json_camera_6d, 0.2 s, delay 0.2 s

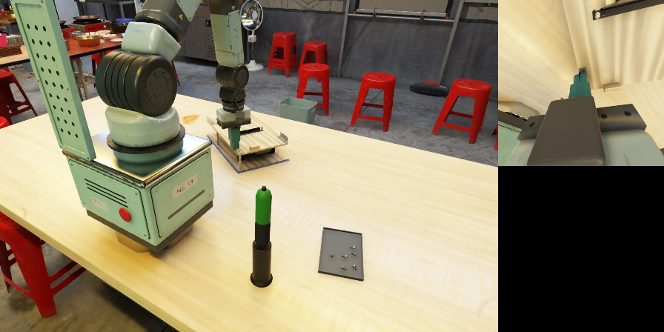R -46 -68 1072, 1 86 51, 91 -22 36, 0. Camera 579, -1 -86 -51
{"arm": {"position": [-0.046, -0.068, 1.072], "rotation": [-0.424, -0.463, 0.779, 0.906, -0.224, 0.359], "gripper": 0.000}}

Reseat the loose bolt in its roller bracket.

{"arm": {"position": [-0.046, -0.068, 1.071], "rotation": [-0.423, -0.463, 0.779, 0.906, -0.223, 0.359], "gripper": 0.000}}
